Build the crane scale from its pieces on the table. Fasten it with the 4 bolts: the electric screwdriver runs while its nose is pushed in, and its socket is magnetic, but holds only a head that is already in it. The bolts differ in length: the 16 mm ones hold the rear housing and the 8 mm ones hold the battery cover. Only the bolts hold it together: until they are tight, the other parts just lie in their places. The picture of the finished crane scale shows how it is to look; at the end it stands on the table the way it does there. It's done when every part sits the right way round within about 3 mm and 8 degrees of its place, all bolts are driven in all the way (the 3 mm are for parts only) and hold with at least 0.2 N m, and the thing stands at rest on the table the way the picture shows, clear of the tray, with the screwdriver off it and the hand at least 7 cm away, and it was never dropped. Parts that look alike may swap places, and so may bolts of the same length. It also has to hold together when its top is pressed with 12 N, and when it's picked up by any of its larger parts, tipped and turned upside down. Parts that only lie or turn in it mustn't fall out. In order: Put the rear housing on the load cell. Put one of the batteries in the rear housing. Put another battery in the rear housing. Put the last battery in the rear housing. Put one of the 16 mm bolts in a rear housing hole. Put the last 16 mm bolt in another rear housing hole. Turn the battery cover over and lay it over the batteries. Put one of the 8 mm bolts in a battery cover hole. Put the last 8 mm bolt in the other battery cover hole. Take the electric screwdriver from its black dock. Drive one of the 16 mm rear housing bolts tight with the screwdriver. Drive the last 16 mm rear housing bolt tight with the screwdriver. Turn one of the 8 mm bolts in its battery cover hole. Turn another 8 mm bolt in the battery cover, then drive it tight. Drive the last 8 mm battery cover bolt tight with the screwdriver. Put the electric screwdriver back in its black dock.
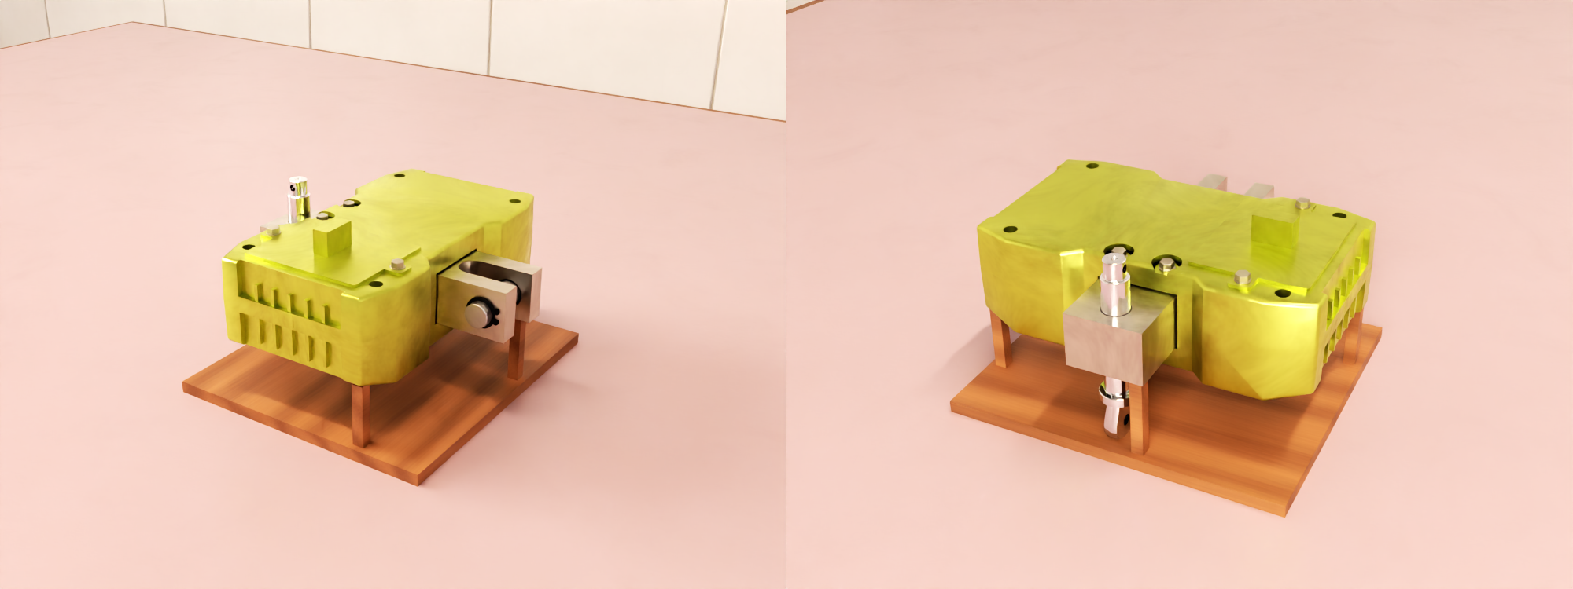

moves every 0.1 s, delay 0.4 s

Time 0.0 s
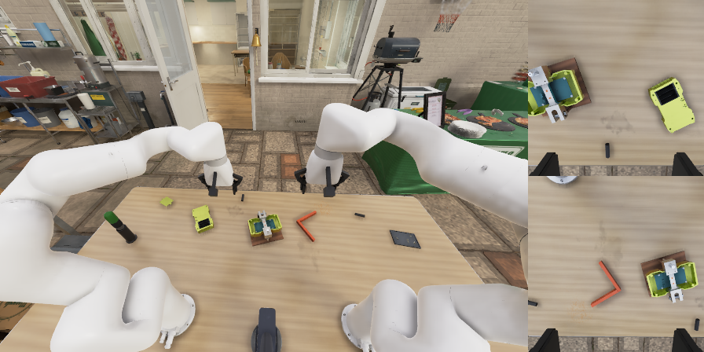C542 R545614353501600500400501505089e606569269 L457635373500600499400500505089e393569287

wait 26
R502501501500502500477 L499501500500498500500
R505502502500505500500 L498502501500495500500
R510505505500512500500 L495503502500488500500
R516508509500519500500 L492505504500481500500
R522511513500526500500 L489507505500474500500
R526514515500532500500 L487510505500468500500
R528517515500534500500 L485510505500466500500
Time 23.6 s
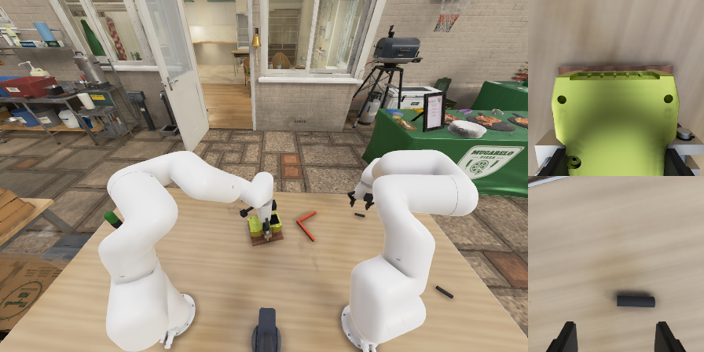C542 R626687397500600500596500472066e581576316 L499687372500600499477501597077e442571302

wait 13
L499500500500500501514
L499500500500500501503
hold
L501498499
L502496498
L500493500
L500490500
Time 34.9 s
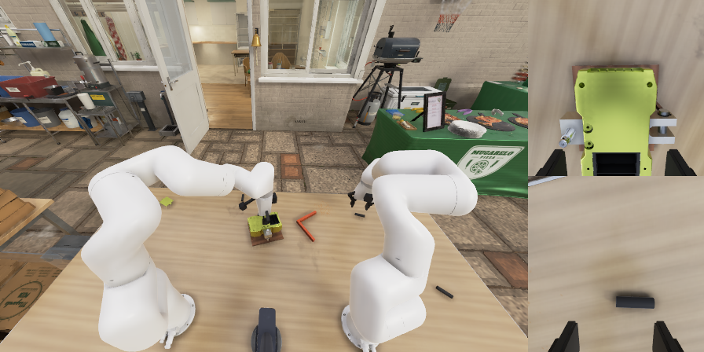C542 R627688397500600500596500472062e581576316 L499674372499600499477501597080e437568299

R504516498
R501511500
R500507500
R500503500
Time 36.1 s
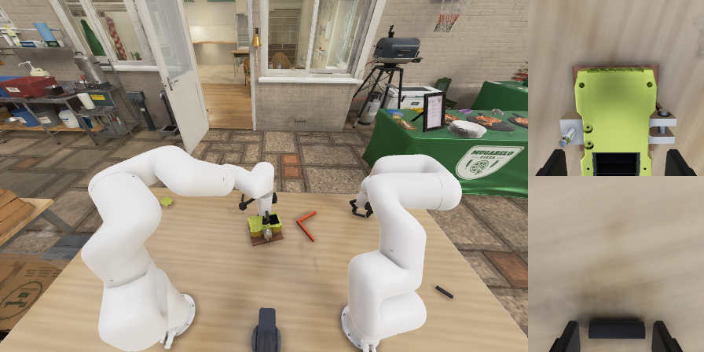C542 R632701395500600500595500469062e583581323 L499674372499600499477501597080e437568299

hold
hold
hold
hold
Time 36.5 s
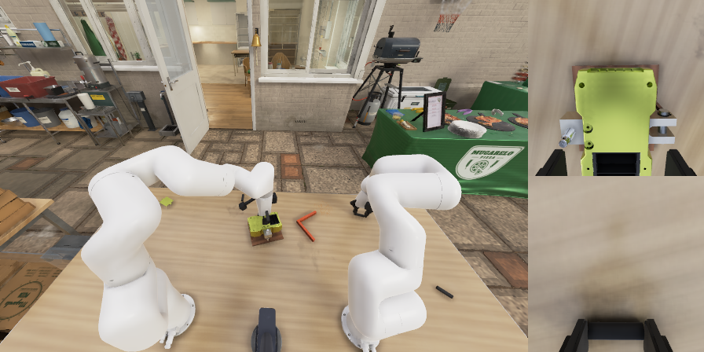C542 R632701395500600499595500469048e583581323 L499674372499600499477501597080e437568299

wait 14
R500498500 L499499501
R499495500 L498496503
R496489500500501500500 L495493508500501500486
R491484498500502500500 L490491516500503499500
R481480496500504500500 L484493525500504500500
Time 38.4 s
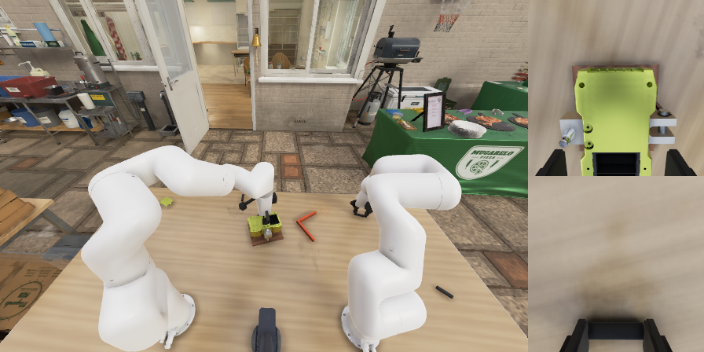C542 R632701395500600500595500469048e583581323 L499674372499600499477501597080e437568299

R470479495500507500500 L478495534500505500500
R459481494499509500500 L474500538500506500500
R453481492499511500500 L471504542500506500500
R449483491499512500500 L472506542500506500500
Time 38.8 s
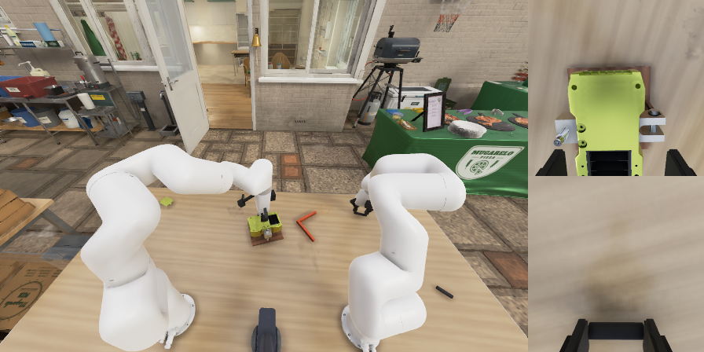C542 R630697395500600500595500468048e582579320 L496672376499600499479501598080e436568299

R449486492499512500500 L473508539500506500500
R448488492499511500500 L472510540501506499500
R449488492500511500500 L474513539501506499500
R448489491500512500500 L476516538501506500500
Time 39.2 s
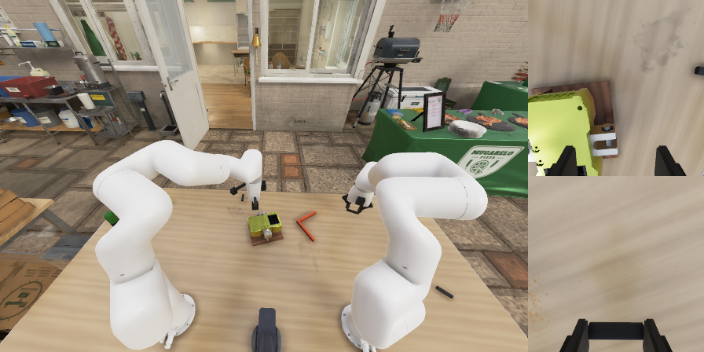C542 R614688392500600500590500456048e579572309 L486671392499600499487501599066e439570305

R448489491500512500500 L479520534501505500500
R449490491499512500500 L483522527501504500500
R449490492499512500500 L489520519
R449490492500512501500 L495515511501501500500
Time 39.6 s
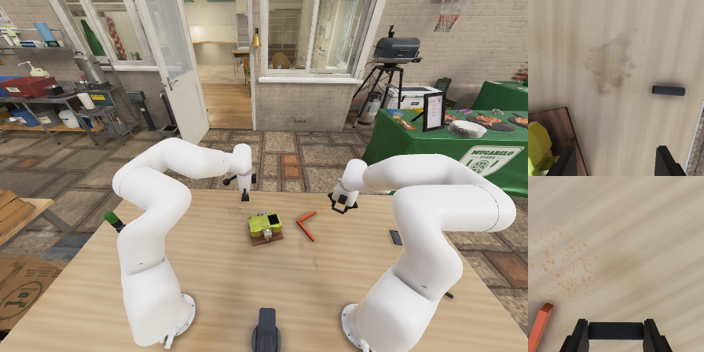C542 R592682389501600500581499441048e579568298 L474676408499600499496501600066e443575315

R449490491500512500500 L498510504
R448490490500512500500 L499506500
R447491490500511500500 L499503500500500500500
R449493491500512501500
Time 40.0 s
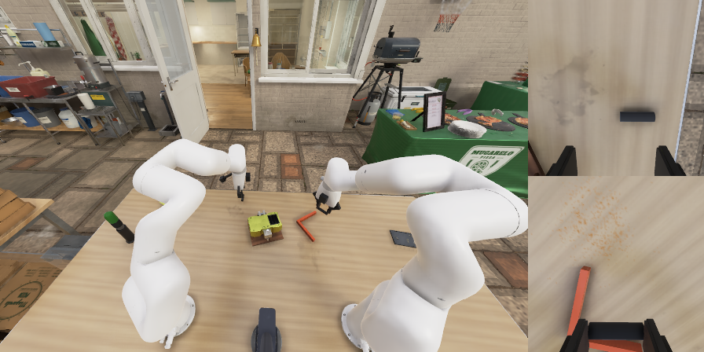C542 R570678385501600499569499427048e580567292 L467684420499600499502501600066e445582325

R447494490499512501500
R448495491499512500500
R447496491500512500500
R447499490500511500500e477505504
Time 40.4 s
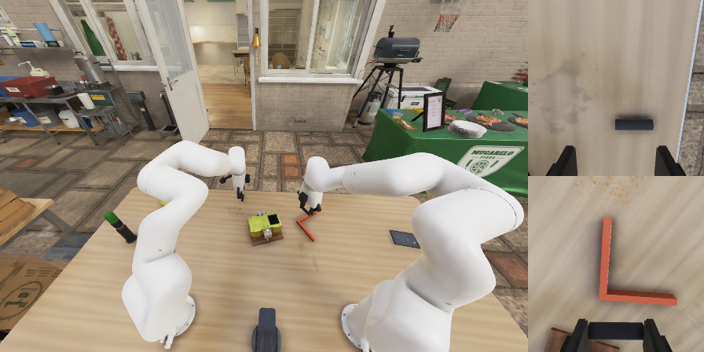C542 R549674381501600500555499416048e578566290 L466687421499600500503500600066e446583326

R452503493500510500500
R463508495500509500500
R473511496500506501500
R484512497501503501500
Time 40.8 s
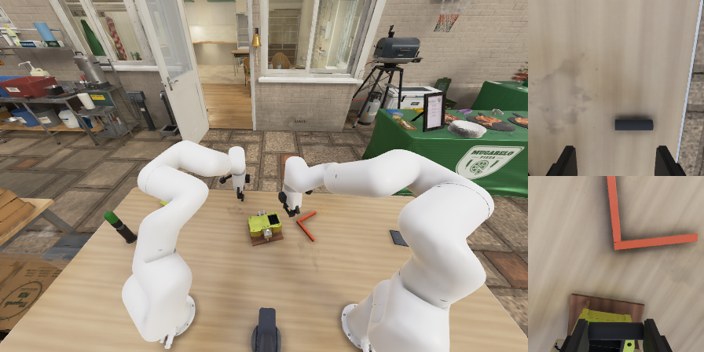C542 R526672377501600499538499408048e572567292 L466687421499600500503500600066e446583326

R494509499
R499506499500501500500
R500503500
hold
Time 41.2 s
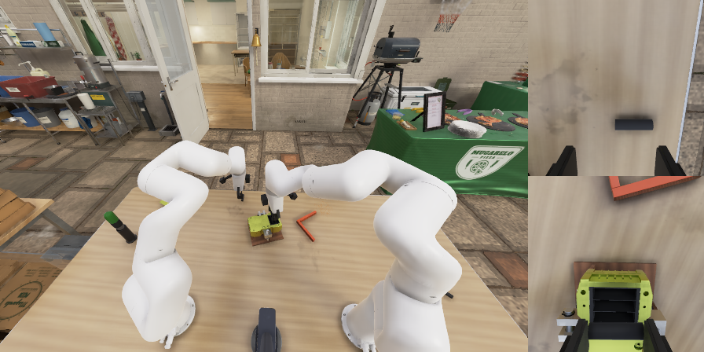C542 R509674374501600499526499404048e563570294 L466687421499600500503500600066e446583326

hold
hold
hold
hold
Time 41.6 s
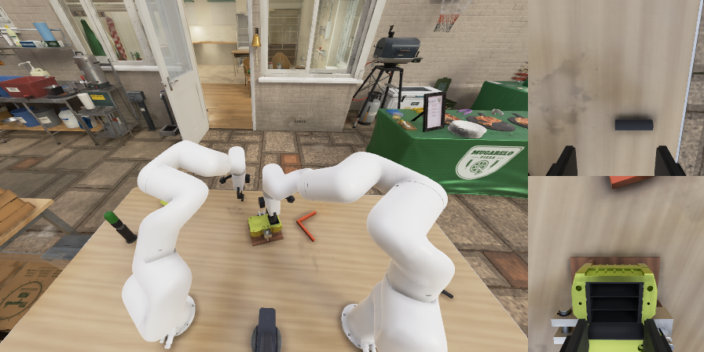C542 R507677374501600500525499403048e561571294 L466687421499600500503500600066e446583326

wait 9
R500501500
R499503500
R499505500
R500505500
R500504500
R500505500
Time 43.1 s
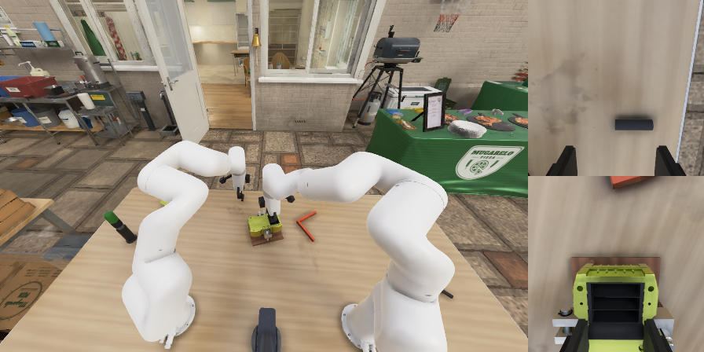C542 R507677374501600500525500403048e561571294 L466687421499600500503500600066e446583326

R500505500
R501505500
R500505500
R499505500
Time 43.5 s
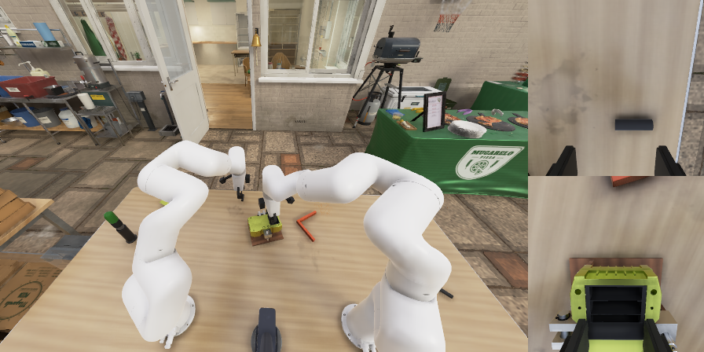C542 R507680374501600500525499403048e560571295 L466687421499600500503500600066e446583326

R500505500
R500505500
R500506500
R500504500
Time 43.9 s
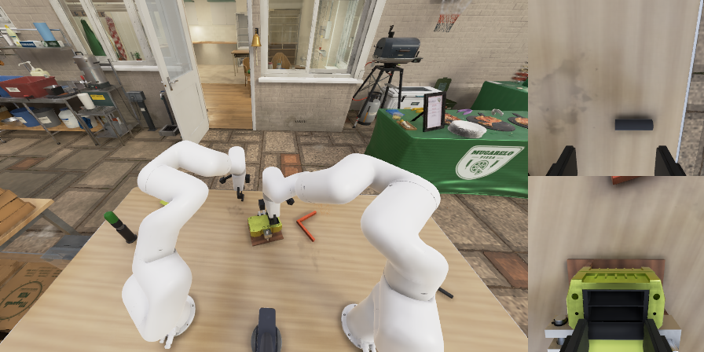C542 R507682374501600500525499403048e559572296 L466687421499600500503500600066e446583326

R500504500
R500500499
hold
hold
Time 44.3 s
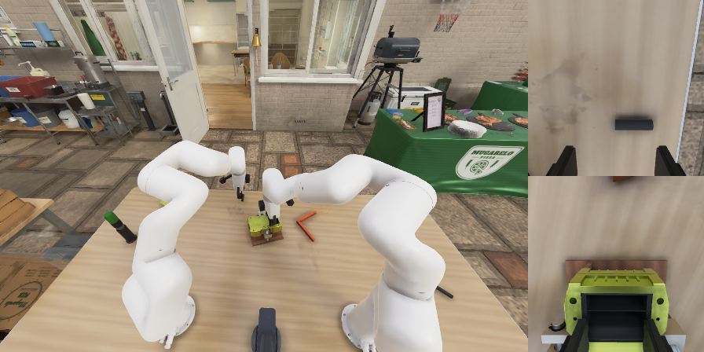C542 R507683375501600500525500403048e558572296 L466687421499600500503500600066e446583326

hold
R500500500
hold
hold
R500500500500501500515
R500500500500501500506
R500500500500500500500
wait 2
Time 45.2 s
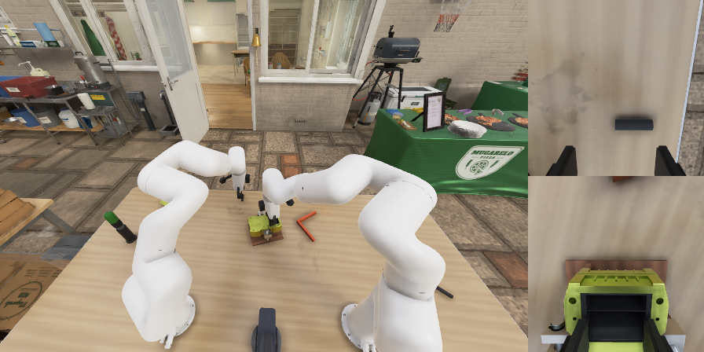C542 R507683374501600500525500403048e558572296 L466687421499600500503500600066e446583326

hold
R500498500
R500496500
R499491501
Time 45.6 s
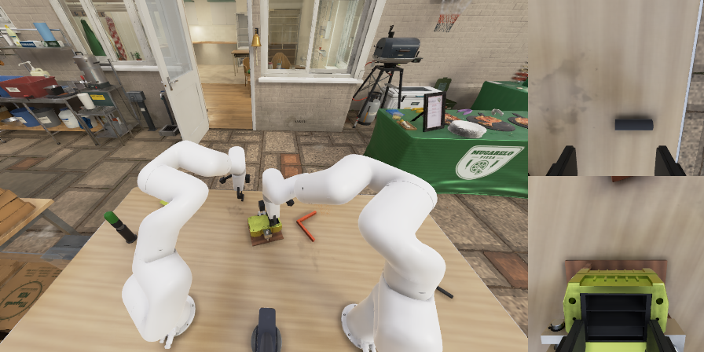C542 R507683374501600500524500403054e558572296 L466687421499600500503500600066e446583326

R500486500
R500481500
R500480500
R499482500
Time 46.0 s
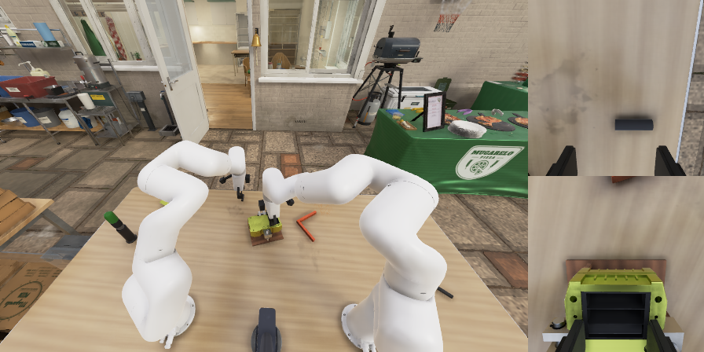C542 R507682374501600500524500403054e559572296 L466687421499600500503500600066e446583326

R500488500
R500494500
hold
hold
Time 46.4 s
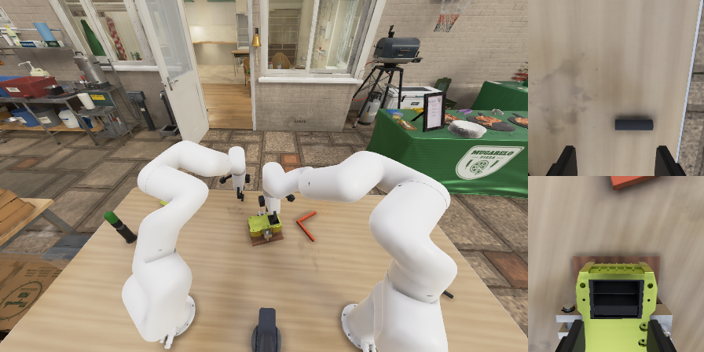C542 R507675375501600500524500403054e562570294 L466687421499600500503500600066e446583326

hold
hold
hold
hold
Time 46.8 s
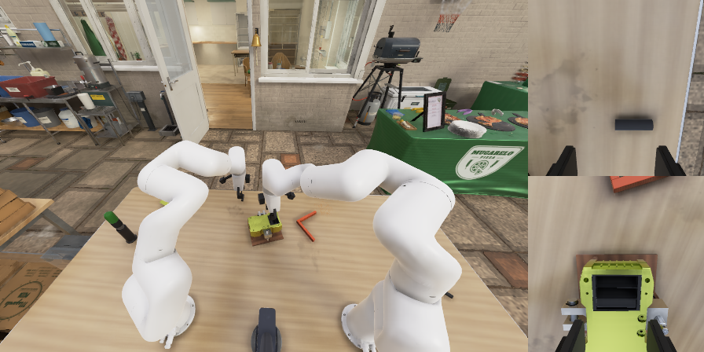C542 R507672375501600500524500403054e563570293 L466687421499600500503500600066e446583326

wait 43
L500500500500500500496
L500502501
L501505503
L501510507
L501515511
L500520512
L502521510
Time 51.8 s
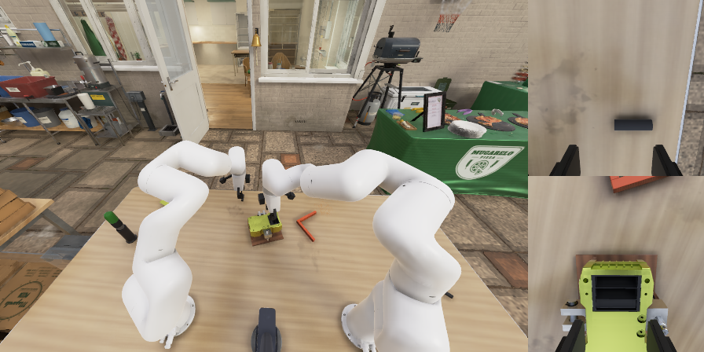C542 R507672375501600500524500403054e563570294 L466688422499600500503500600062e446583326

L501517507
L500514503
L500510501
L501507500
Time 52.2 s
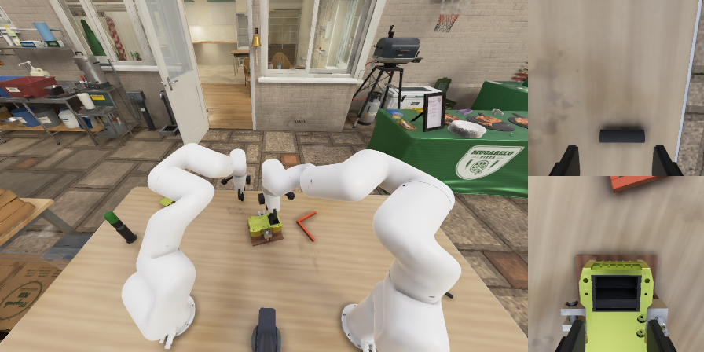C542 R507672375501600500524500403054e563570294 L467695426499600499503501600062e448588331

hold
hold
L500500500500500500476
hold
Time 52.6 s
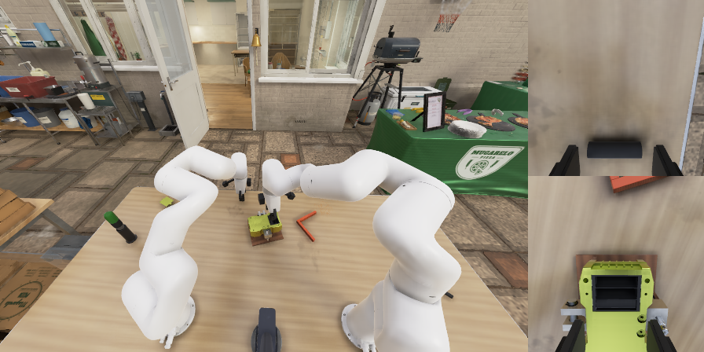C542 R507672375501600500524500403054e563570294 L467700427499600500503501600062e449592334

hold
hold
hold
hold
hold
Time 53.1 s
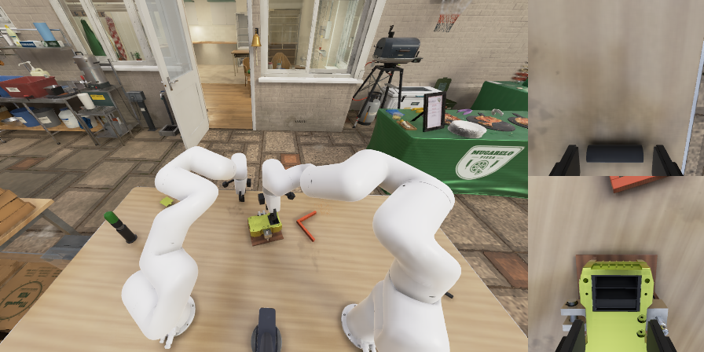C542 R507672375501600500524500403054e563570294 L467701427499600499503501600060e449592334

hold
hold
hold
hold
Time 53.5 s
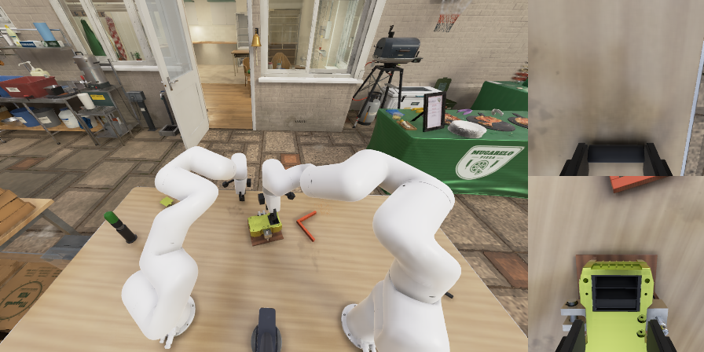C542 R507672375501600500524500403054e563570294 L467701427499600499503501600048e449592334

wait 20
R502498501 L500497500
R505496501500500500512 L500493499
R515494502500499500500 L502486498
R525492503500498500500 L505480494500499500500
R537491504500497500500 L510474488500498500500
R544493502500496500500 L515470483500497500500
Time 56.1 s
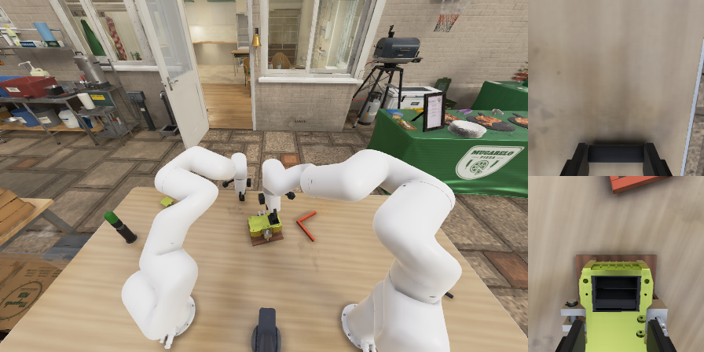C542 R508672375501600500524500403054e563570293 L467700427499600499503501600047e449592334

R550496501500495500500 L519471476500497500500
R551496500500495500500 L524472472500496500500
R552498498500496500500 L527475469499495501500
R553499497499496500500 L529478467499495501500
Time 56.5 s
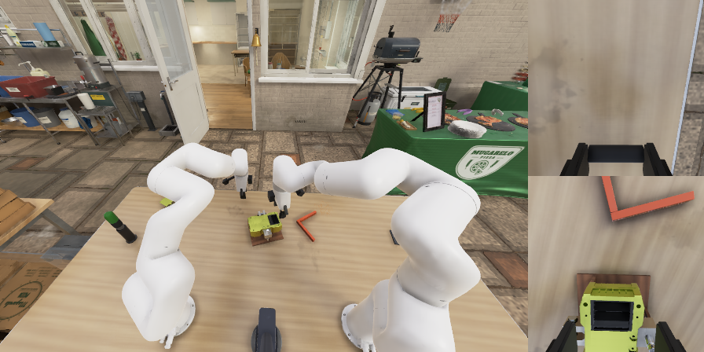C542 R520668376501600500528500404066e569568291 L470691424499600500501500600047e448587330

R553500496499496500500 L530481465500495500500
R552501494500495500500 L530484464500495500500
R553501492500495499500e528502483 L531486462499495500500
R552501491500495499500 L531488462499495500500
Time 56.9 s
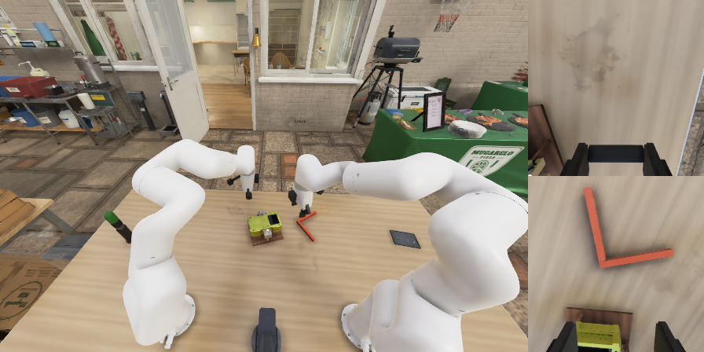C542 R542667375500600500534500406066e582565286 L480679411499600500494500600047e447579319

R552502489500496500500 L530491463499495500500
R553502488500496500500 L531495463500495500500
R552502487500496500500 L530501465500495500500
R550502485500495499500e519507478 L526508470500495500500
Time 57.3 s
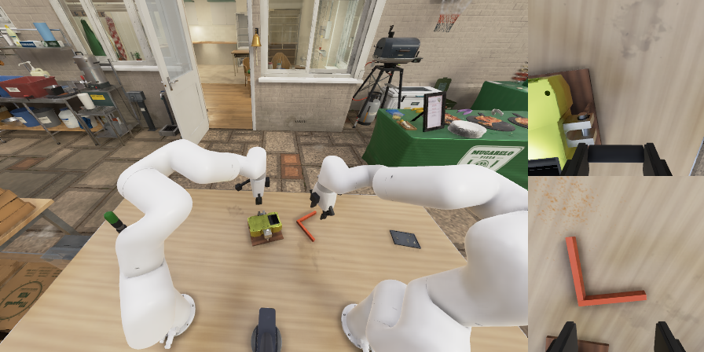C542 R564667372501600500541500409066e593565279 L493672396499600500487500599047e445574310

R549502482500496499500 L517513479
R550503480499496500500 L512514486500498500500
R549504479499495500500 L506513493
R547504479500495499500e510510476 L503510497
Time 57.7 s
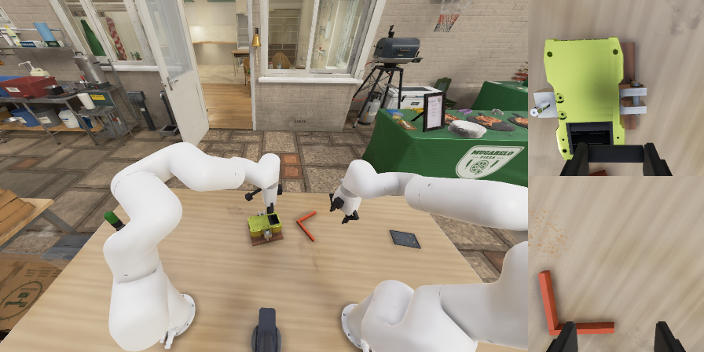C542 R587668367500600500547500412066e602567270 L506672381499600500479500598047e444571303

R548504477500496499500
R549504475500496500500
R546504475500495500500
R546505473500495499500e502510479
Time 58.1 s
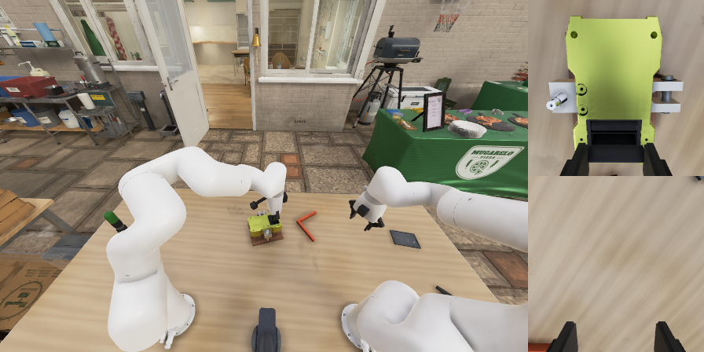C542 R607670358500600500553500415066e608571260 L510677375499600500476500597047e446572303

R543505473500495499500
R543505472499496499500 L500500500
R541506471499496500500e498508484
R540507468500495500500
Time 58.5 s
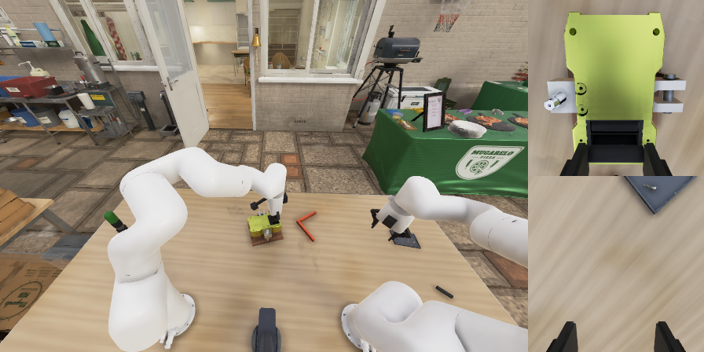C542 R628672347500600500559500419066e610575249 L510678376499600500476500597047e446572303

R539508466500495500500
R538507466500495499500
R537509464500496499500e497509486
R535510464500495499500
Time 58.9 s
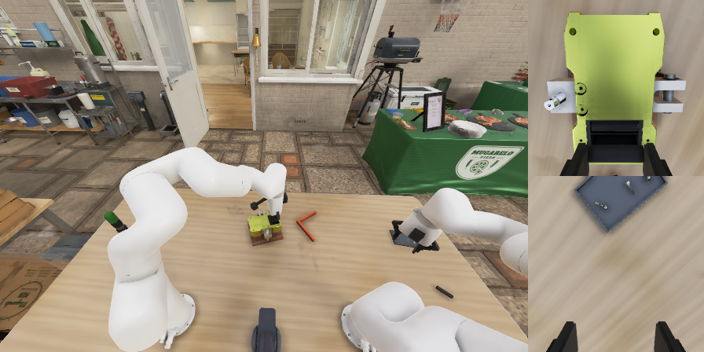C542 R646674335500600499564500424066e610579241 L510678376499600500476500597047e446572303

R532512466500495500500
R529513468500496500500
R520515476499497500500
R515516483499498499500e504505497
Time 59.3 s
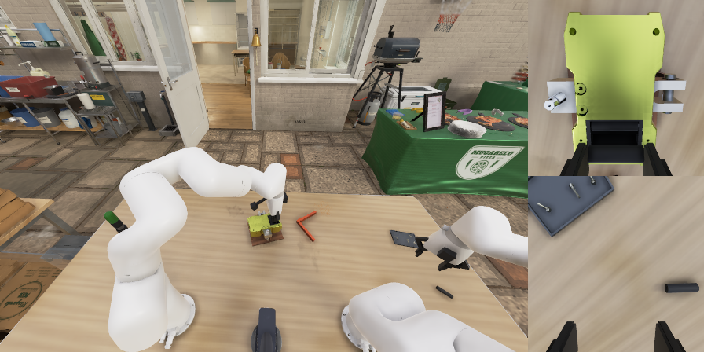C542 R662678320500600500570500429066e609583234 L510678376499600500476500597047e446572303

R507513493
R503509497
R500503501
hold
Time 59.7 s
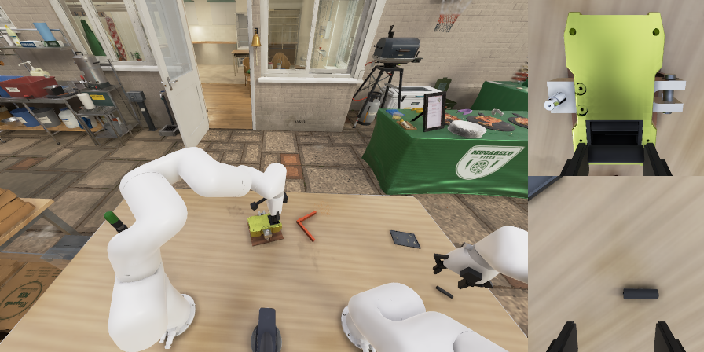C542 R672684307499600499574500433066e609586231 L510678376499600500476500597047e446572303

hold
hold
hold
hold
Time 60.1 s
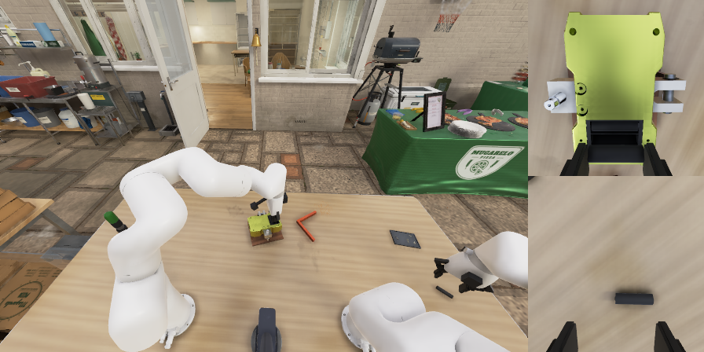C542 R674687306500600499574499433066e610587231 L510678376499600500476500597047e446572303

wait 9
L500501500
L500503500
L500505499
L501506499
L501505499
L501506499
L500506500
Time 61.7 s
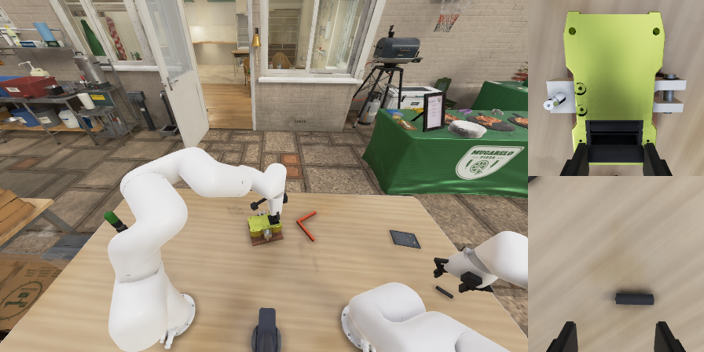C542 R674687306500600499574499433066e610587231 L511678376499600500476500597047e447572303

L500506500
L500505500
L500505500
L500505500
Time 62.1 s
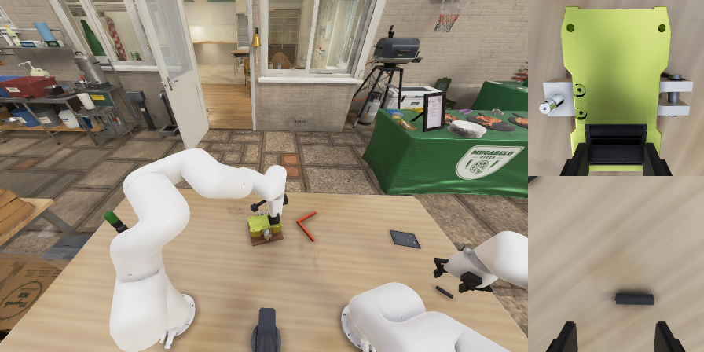C542 R674687306500600499574499433066e610587231 L511680375499600500476500597047e448573303

L500504501
L500504500
L500500500
hold
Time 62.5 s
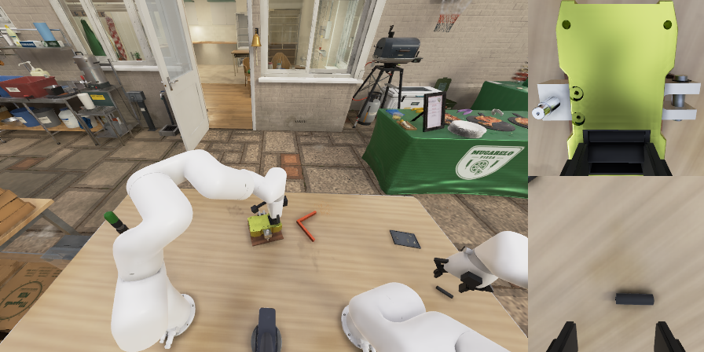C542 R674687306500600499574499433066e610587231 L511683375499600500476500597047e449574304

hold
hold
hold
hold
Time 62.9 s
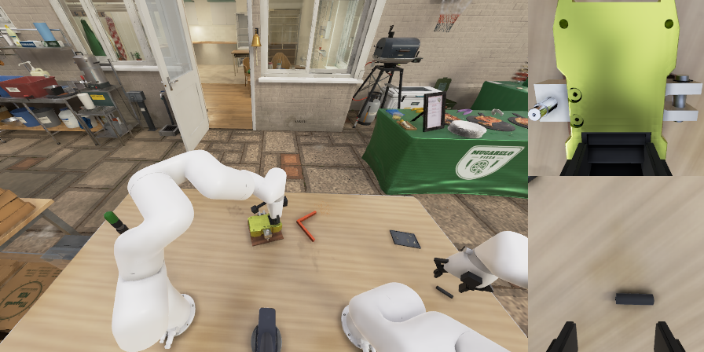C542 R674687306500600499574499433066e610587231 L511683375499600500476500597047e449574304

hold
L500500500500500500515
L499500500500500500506
hold
L500500500
hold
L501497500
L500495500
L500488500
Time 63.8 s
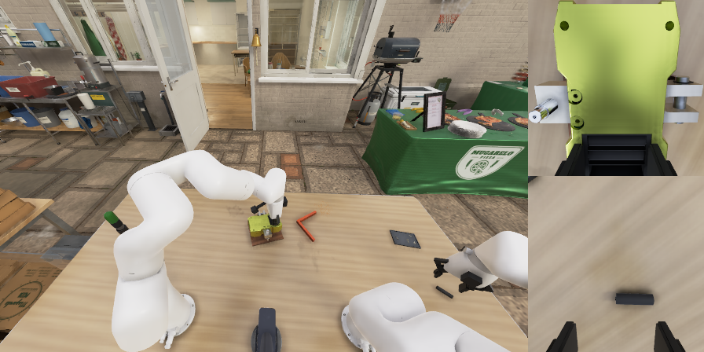C542 R674687306500600499574499433066e610587231 L511684375499600500476500597053e449574304

L500484500
L501480501
L499482500
L500485500
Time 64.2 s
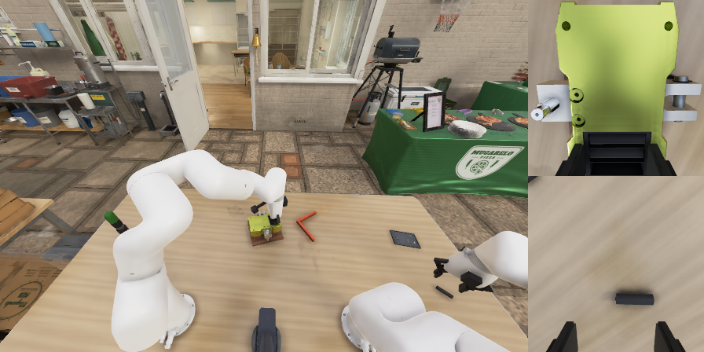C542 R674687306500600499574499433066e610587231 L511682375499600500476500597053e448573304

L500490500
L500495500
hold
L500500500
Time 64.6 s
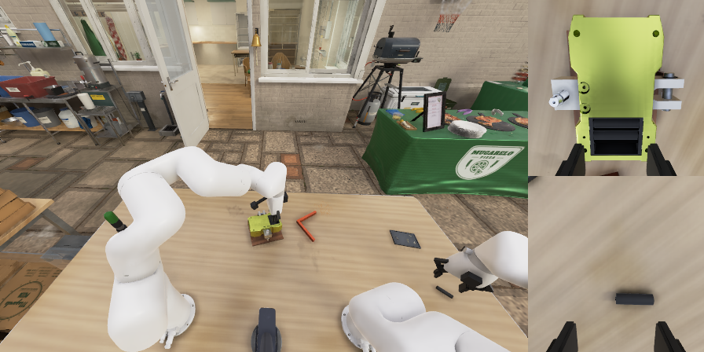C542 R674687306500600499574499433066e610587231 L511675375499600500476500597053e445572302

hold
hold
hold
hold
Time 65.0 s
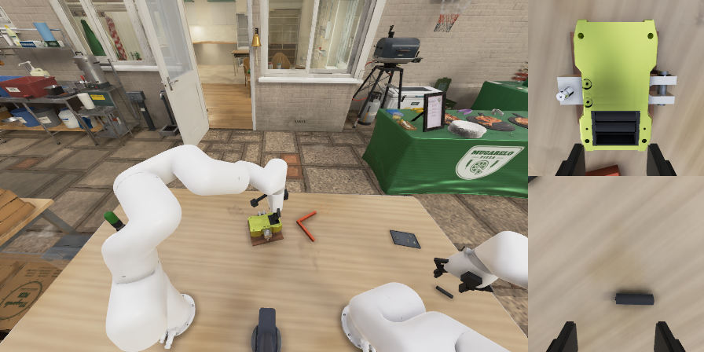C542 R674687306500600499574499433066e610587231 L511672375499600500476500597053e444571302

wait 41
R500501500500500500496
R502503498
R504507496500501500500
R507512494
R508516492500501500500
R508519491500502500500
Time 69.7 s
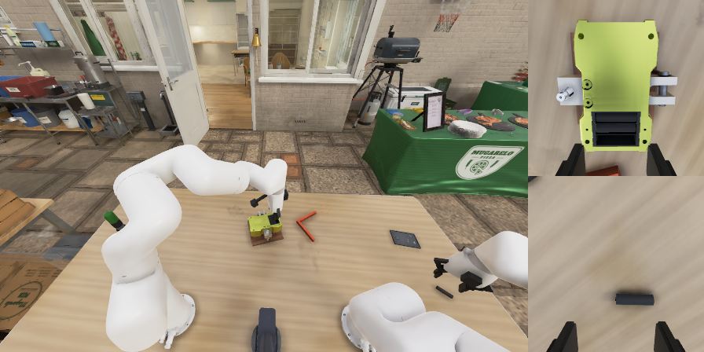C542 R674687306500600499574499433063e610587231 L511672375499600500476500597053e444571302

R507520494
R504517497
R502513499
R500509500
